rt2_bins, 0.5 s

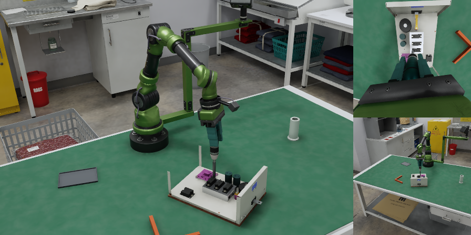R 433 68 210, 14 7 -99, 58 -81 3, 31. Camera 1417 -569 905, -79 40 -46, 47 88 -4

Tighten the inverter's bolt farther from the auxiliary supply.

0 128 128 128 128 128 128 255
